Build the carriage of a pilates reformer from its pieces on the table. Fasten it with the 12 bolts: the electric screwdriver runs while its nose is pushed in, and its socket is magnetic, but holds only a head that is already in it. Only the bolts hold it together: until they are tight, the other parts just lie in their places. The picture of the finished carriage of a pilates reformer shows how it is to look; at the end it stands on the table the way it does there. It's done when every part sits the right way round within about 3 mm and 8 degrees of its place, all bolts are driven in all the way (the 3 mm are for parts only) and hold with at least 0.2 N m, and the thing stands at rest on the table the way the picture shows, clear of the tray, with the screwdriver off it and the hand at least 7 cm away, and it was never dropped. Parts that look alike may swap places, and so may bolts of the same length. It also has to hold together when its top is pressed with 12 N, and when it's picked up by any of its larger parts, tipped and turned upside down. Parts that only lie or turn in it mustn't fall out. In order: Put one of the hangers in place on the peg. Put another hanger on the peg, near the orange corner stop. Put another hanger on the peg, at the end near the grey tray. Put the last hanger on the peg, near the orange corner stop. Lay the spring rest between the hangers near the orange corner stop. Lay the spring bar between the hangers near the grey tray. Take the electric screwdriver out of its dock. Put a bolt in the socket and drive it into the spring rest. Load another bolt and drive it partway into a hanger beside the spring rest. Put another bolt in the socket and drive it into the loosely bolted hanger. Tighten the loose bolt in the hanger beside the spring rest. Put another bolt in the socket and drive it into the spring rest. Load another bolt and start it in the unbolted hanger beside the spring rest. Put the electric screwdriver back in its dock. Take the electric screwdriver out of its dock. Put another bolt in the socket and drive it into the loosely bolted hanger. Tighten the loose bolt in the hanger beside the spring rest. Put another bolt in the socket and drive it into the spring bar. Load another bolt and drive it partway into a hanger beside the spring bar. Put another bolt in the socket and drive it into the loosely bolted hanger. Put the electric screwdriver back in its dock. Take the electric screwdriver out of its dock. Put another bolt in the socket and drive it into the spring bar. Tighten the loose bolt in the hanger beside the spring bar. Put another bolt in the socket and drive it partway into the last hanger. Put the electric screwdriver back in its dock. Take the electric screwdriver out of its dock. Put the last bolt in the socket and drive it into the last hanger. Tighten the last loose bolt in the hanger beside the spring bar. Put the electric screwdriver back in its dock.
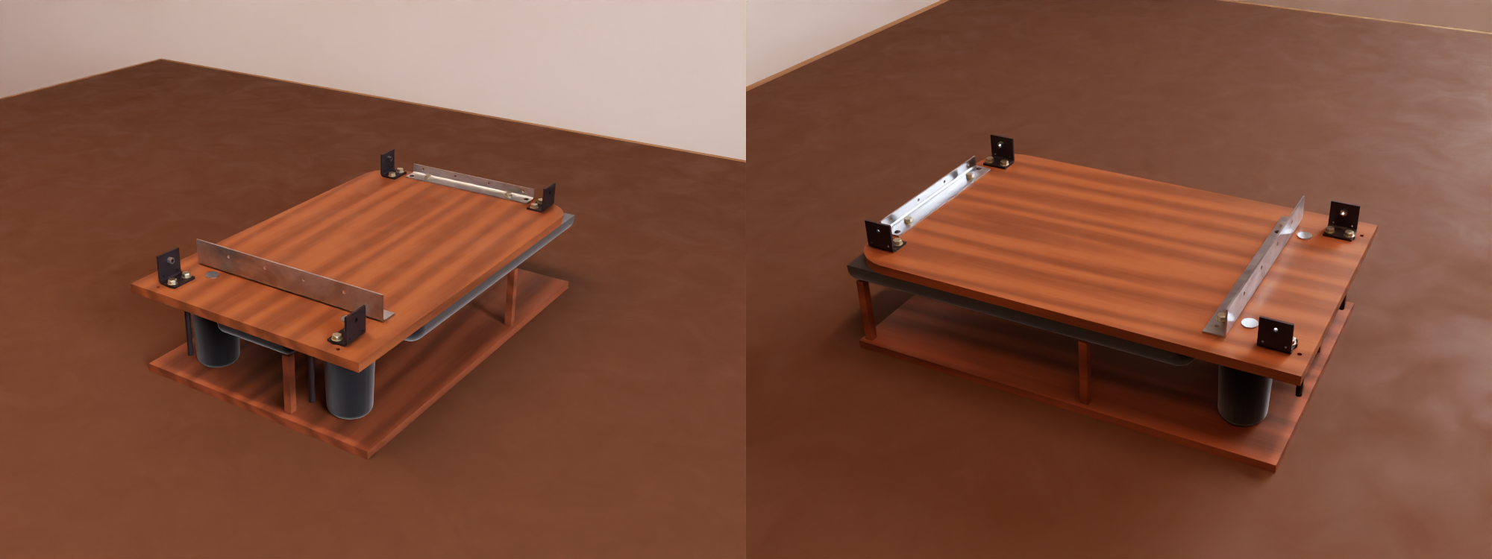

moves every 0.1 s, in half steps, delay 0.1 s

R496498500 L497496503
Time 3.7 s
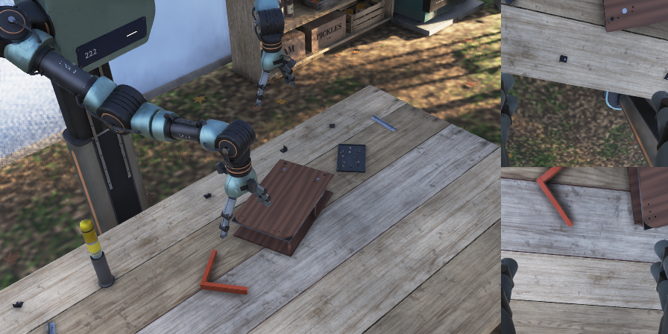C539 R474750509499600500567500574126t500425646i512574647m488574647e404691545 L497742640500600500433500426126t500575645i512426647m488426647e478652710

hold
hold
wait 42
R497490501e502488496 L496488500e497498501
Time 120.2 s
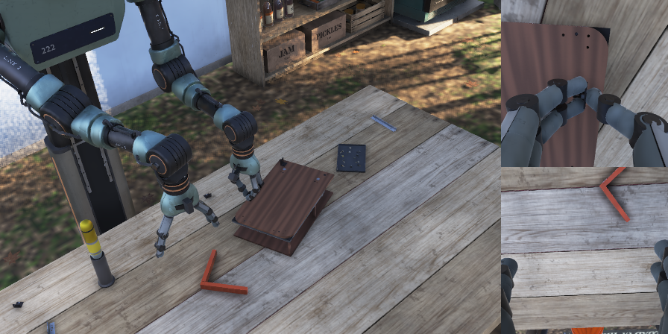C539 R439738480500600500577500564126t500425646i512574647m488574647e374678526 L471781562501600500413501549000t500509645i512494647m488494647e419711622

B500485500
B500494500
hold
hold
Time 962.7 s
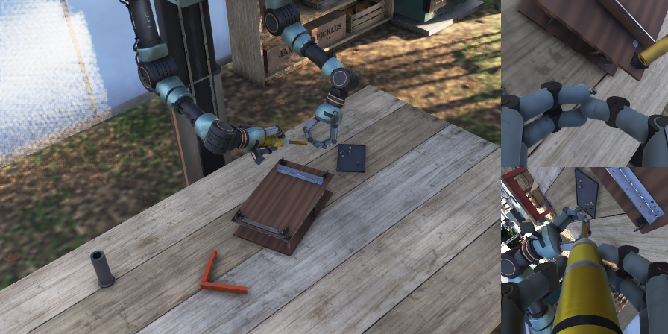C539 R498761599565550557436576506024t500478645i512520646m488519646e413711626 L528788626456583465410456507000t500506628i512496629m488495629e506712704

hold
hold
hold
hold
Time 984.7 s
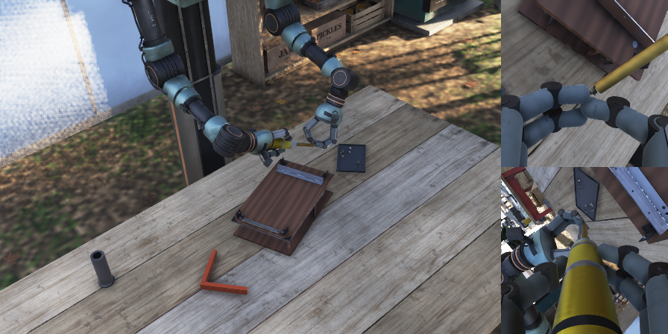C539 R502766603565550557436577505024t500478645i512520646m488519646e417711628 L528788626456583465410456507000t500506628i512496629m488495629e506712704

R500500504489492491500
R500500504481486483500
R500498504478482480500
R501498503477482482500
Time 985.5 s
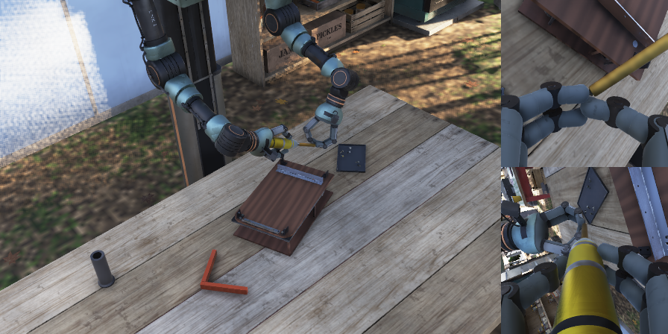C539 R503767604565551557458586471024t500478645i512520646m488519646e417711629 L528788626456583465410456508000t500506628i512496630m488495629e506712704

R499498502477484482500 L497500501
R498498504484488487500 L497498501
R499496502502500501500
R499496502518514514500
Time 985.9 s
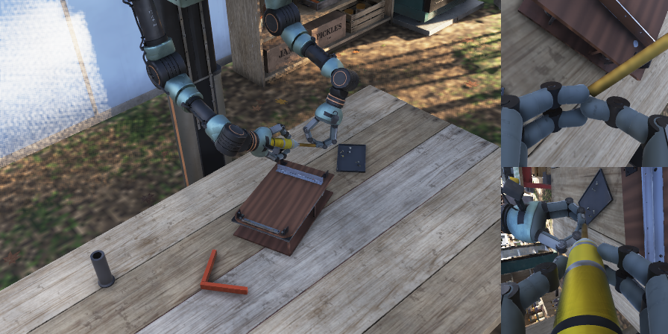C539 R503767604565551557471585456024t500478645i512520646m488519646e417711629 L528788626456583465410456508000t500505628i512495630m488495629e506712704

R499498502524520521500
R499498502526520521500
R501496503526520521500
R499496502524520521500
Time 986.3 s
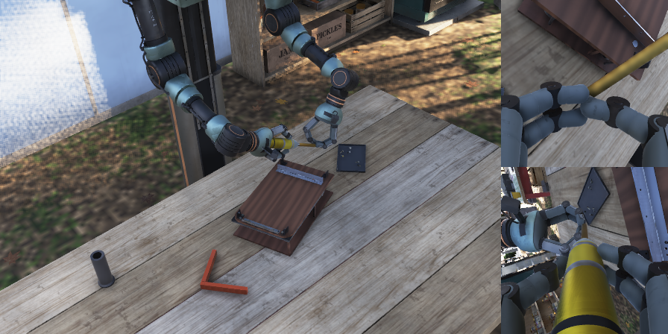C539 R503767604565550557453585478024t500478645i512520646m488519646e417711629 L528788626456583465410456508000t500505628i512495630m488495629e506712704

R499496502524518521500
R499498502524518521500
R499498502524520521500
R498498504524520521500
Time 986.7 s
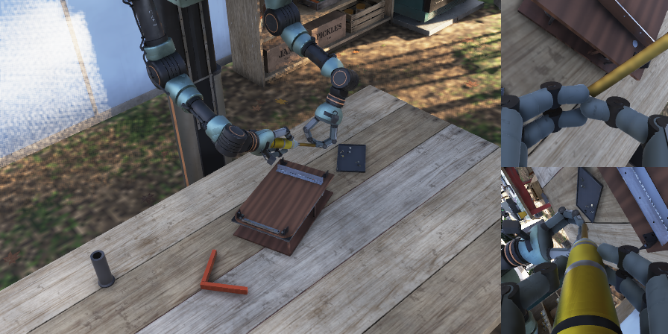C539 R503767604565550557438579501024t500478645i512520646m488519646e417711628 L528788626456583465410456508000t500505628i512495630m488495629e506712704

R500496504524520521500
R501496503524518521500
R501498503526518521500
R499498502526520521500
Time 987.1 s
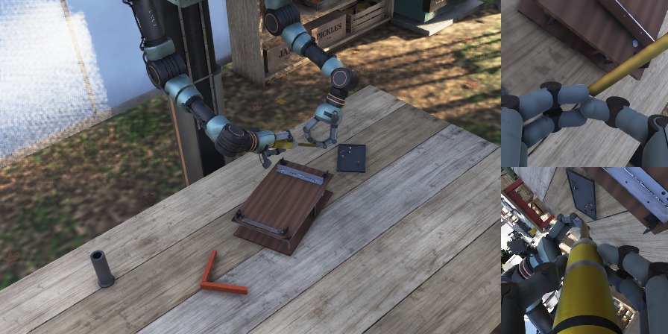C539 R503767604565550557428565525024t500478645i512520646m488519646e418711628 L528788626456583465411456508000t500505628i512495630m488495629e506712704

R499498502524520521500
R498498504525518519500 L498498499
R500498504525518519500
R501496503521516517500
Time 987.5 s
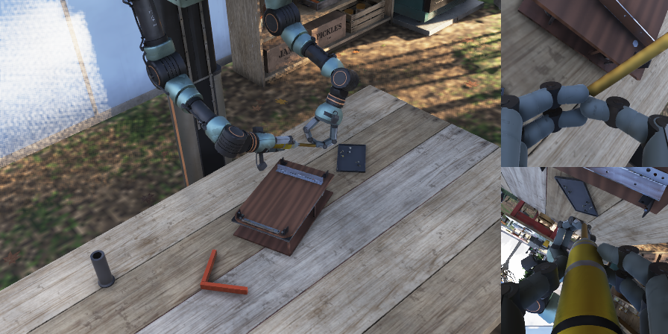C539 R503768604566549557425546547024t500478645i512520646m488519646e417711628 L528788626456583465411456508000t500505628i512495630m488495629e506712704

R499494502513510512500
R496494500502500501500 L497496501
R491492496487490488500
R486490492479484483500
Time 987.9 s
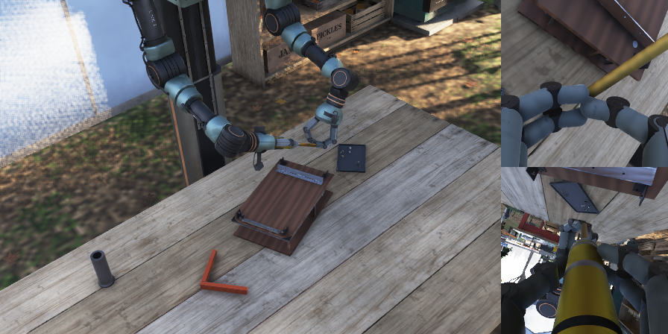C539 R503767603566549557425540553024t500478645i512520646m488519646e417711628 L528788626456583465411456508000t500505628i512496630m488495629e506712704

R484486491476482479500
R485486489476480479500 L499500502
R487488490476480479500
R488488493479484483500
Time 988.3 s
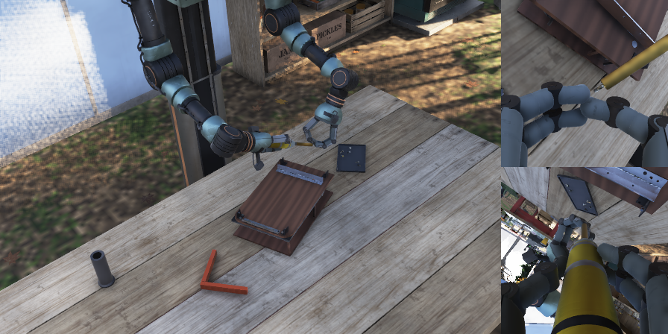C539 R500765601566550557426559533024t500478645i512520646m488519646e415711627 L527788626456583465410456508000t500505628i512496629m488495629e506712704

R493492497489492491500
hold
hold
hold
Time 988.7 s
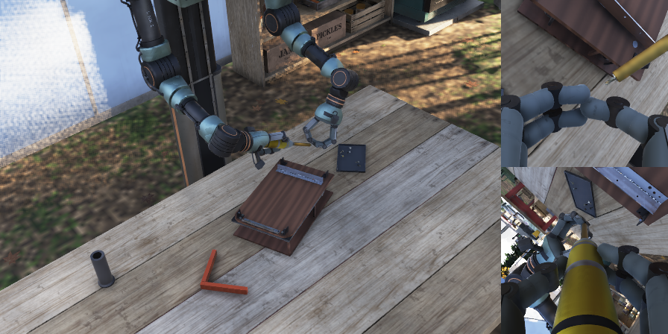C539 R499764600565550557429565525024t500478645i512520646m488519646e414711627 L528788626456583465410456507000t500505628i512496629m488495629e506712704

hold
hold
hold
hold
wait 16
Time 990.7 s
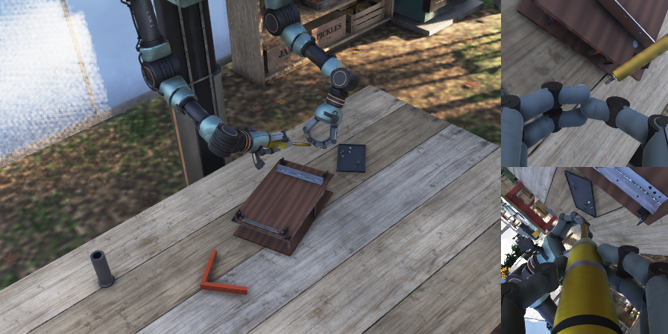C539 R499764600565550557429565525024t500478645i512520646m488519646e414711627 L528788626456583465410456508000t500505628i512496629m488495629e506712704

hold
hold
hold
hold
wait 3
